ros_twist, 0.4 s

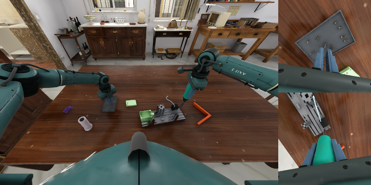R 478 -280 197, 0 1 -100, 100 -9 -1, 37. L 545 212 43, 0 0 -100, 69 -73 0, 8. Base. Head 0 45. Camera 111 0 571, 71 0 -71, 0 -100 0

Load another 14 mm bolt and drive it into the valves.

right_twist: {linear: {x: 0.000, y: -0.001, z: -0.019}, angular: {x: 0.00, y: 0.00, z: 0.00}}
right_gripper: {position: 0.000}
left_twist: {linear: {x: 0.000, y: 0.000, z: 0.000}, angular: {x: 0.00, y: 0.00, z: 0.00}}
left_gripper: {position: 0.009}
cmd_vel: {linear: {x: 0.000, y: 0.000}, angular: {z: 0.000}}
head: {pan: 0.00, tilt: 0.00}
